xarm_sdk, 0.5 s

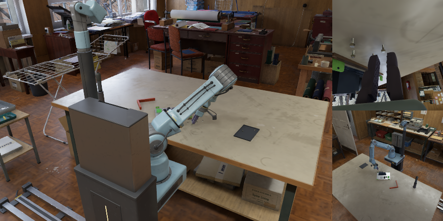R 538 40 794, -22 38 -90, -86 -51 -1, 12. Base. Camera -696 -570 1543, 75 49 -44, 54 -84 -2
arm.set_servo_cartesian([538.4, 40.2, 793.6, -179.3, 26.2, -58.9])
arm.set_gripper_position(144)
base.move(0.0, 0.0, 0.0)

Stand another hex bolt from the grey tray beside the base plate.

arm.set_servo_cartesian([539.5, 39.2, 801.5, -179.3, 26.2, -58.9])
